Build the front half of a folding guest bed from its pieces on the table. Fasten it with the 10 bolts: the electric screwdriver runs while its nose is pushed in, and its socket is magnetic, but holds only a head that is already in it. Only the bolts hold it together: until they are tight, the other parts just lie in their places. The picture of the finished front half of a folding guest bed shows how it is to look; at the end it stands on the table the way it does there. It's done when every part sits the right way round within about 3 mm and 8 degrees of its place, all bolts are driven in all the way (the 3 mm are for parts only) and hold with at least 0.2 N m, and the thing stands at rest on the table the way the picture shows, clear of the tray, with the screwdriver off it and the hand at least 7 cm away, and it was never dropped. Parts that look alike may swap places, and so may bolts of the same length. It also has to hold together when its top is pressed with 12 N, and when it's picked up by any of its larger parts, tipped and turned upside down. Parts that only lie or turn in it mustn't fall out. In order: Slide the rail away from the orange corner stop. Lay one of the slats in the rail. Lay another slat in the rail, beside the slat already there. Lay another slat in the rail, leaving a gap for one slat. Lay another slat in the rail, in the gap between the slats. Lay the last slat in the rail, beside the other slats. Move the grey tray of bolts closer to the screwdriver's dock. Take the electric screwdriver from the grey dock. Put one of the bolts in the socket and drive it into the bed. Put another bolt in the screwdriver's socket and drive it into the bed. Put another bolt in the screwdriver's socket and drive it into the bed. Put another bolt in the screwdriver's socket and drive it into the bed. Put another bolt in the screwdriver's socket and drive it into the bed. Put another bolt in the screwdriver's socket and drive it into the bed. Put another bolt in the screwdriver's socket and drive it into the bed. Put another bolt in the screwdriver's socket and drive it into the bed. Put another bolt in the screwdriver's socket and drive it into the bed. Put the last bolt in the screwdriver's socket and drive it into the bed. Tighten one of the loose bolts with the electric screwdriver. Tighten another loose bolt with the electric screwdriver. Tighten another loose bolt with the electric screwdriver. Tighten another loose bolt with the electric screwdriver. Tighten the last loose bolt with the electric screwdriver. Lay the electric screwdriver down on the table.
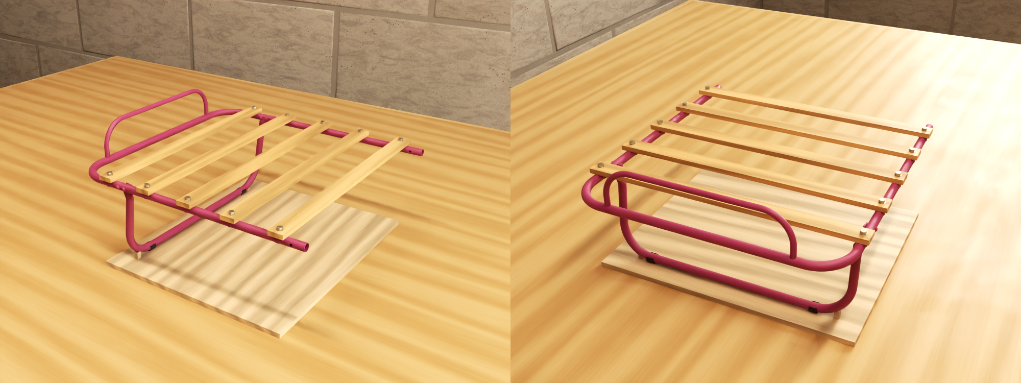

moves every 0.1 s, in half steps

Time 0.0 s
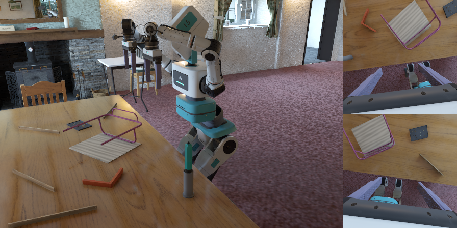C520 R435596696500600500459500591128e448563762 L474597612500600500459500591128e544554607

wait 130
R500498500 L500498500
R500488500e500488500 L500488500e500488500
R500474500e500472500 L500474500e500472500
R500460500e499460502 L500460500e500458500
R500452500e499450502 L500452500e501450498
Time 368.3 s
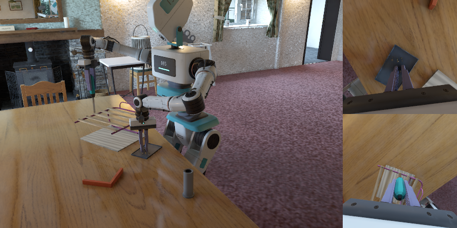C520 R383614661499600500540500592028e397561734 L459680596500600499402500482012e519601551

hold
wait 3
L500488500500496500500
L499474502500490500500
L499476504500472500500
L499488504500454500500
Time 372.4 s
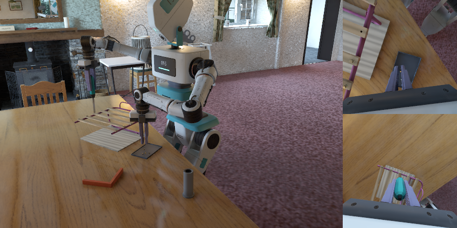C520 R383615661499600500540500592028e397561734 L460673603500600501600500492010e518612556

hold
hold
R499508502
hold
hold
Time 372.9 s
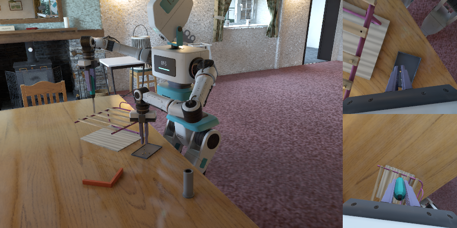C520 R383615661499600500540501592028e397561735 L460673603500600501600500492010e518612556

R498508499
R498506499
R500500500
R500498500
R500500500
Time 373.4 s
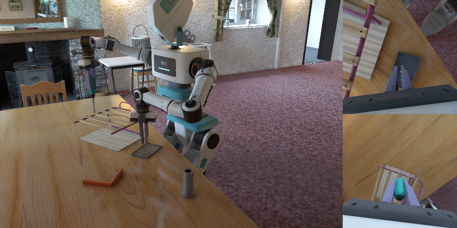C520 R383614661499600500540500592028e397561734 L460673603500600501600500492010e518612556

hold
hold
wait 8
R500506500 L499508497500498500500
R501512498 L498520492500496500500
R501514498 L500526490
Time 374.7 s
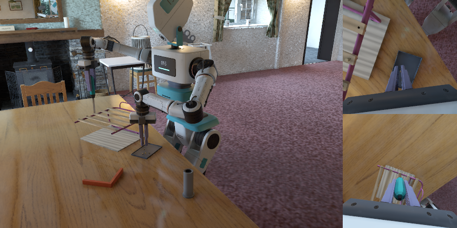C520 R383615661499600500540500592028e397561734 L460675602500600501600500493010e519612556

R500512500 L498526492500498500500
L498522496
R500510500 L497518498
R500510500 L498512499
L500506500
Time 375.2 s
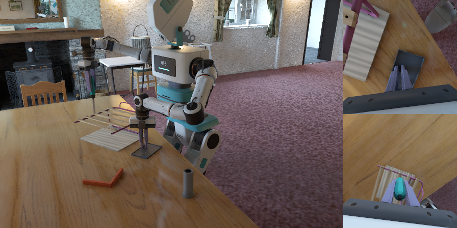C520 R383616661499600500540500592028e397561734 L460680601500600500600500494010e520614556

hold
L500502500500498500490
R498510499
hold
hold
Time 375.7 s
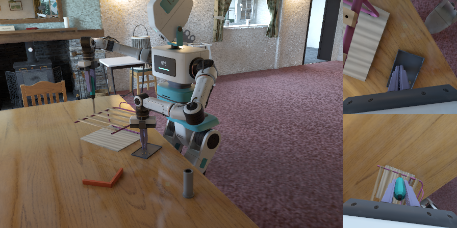C520 R383616661499600500540500592028e397561734 L460680601500600500600500495002e520614556

hold
hold
hold
hold
hold
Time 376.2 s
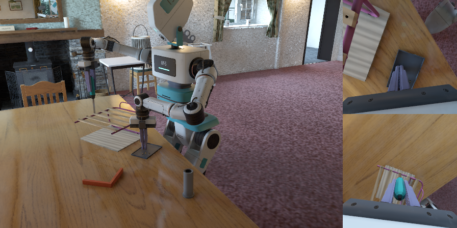C520 R383616661499600500540500592028e397561734 L460680601500600500600500495002e520614556

R498510499
hold
hold
hold
R500510500
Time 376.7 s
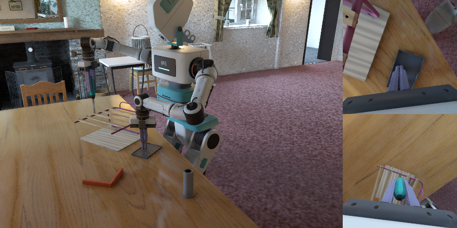C520 R383616661499600500539500592028e397561734 L460680601500600500600500495002e520614556

hold
hold
R498510499
hold
R500512500
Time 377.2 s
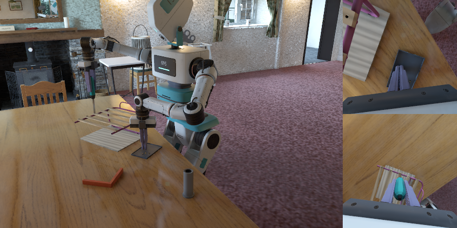C520 R383616661499600500540500592028e397561734 L460680601500600500600500495002e520614556

hold
hold
hold
hold
hold
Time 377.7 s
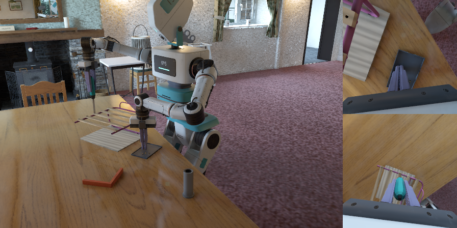C520 R383616661499600500540500592028e397561734 L460680601500600500600500495002e520614556

hold
hold
hold
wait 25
R498506499 L497490501
R498496499 L497472501
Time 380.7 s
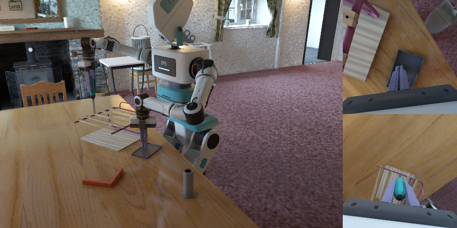C520 R383616661499600500540500592028e397561734 L460679601500600500600500495002e520614556

R497492501500498500500 L496458502505512503500
R499494502500492500500 L497456505512528511500
R500490500500492500500 L494464508518540517500
R501482498 L492476512520548521500
R501462498 L494484513519552525500
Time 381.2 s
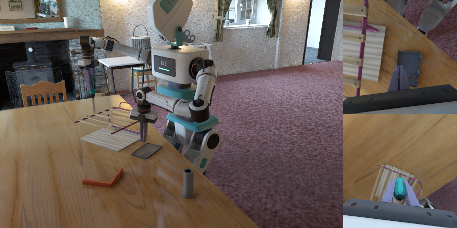C520 R383614661500600500536500593028e397561734 L458669603491599513594513467002e527610552

R500444500 L494486513519552530500
R518448488 L492484512516552533500
R546472468 L495484511514550533500
R566490456 L496484509512550535500
R576494448500502500500e505478460 L493484510510548538500
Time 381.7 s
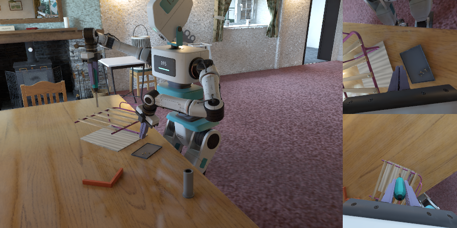C520 R392604655499600500536500593028e398556728 L456665606474589536559545433002e542609550

R581494444 L495482511509546540500
R584492441 L495482511508544542500
R582492440500502500500 L493482510506542545500
R579490440 L493480510504542548500
R577490443498502499500e520474439 L495480511502540550500
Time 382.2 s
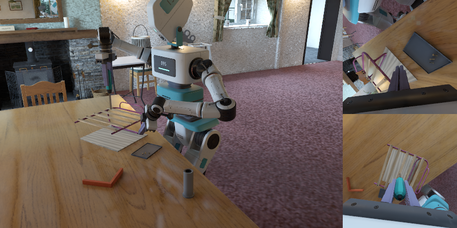C520 R414602639499600501538499592028e401549711 L454659609459572556505562422002e555609551

R578490446 L495482511502536550500
R582490447 L495480511500534550500
R587490443500502500500 L496480509497532554500
R585490442 L497480508498528557500
R583492445498502499500e544480435 L497480508497526558500
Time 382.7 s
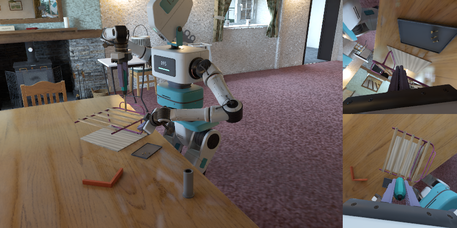C520 R437600623499600501540499592028e410543692 L453654612448549570451551429002e562612555

R574494451 L494478508495524557500
R561500459 L494478508494520559500
R538510473 L497480505495516557500
R516520487 L498482506496514553500
R502518497 L498486506495510543500
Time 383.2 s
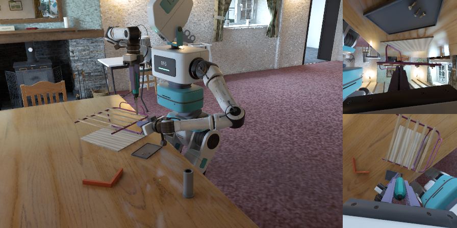C520 R451602614499600500540500592028e417542681 L452648613442523578422513439002e566622561

R500508500 L498490503495504528500e502516511
L499494502497502515500
hold
hold
L500500500500500500500
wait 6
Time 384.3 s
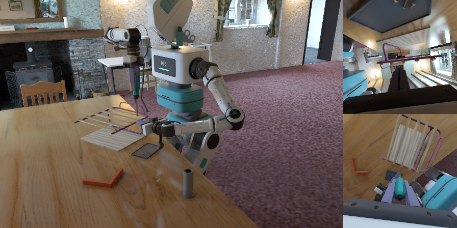C520 R451603614500600500540500592028e417543681 L452646614441516579420500441002e566624563

R503504499
R507512497
R507516497
R504512498
R501508498
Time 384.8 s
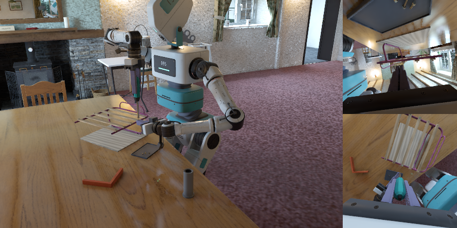C520 R452606613500600500540500592028e417544680 L452646614441516579420500441002e566624563

R500506500
R500504500
R500502500
hold
R499502502
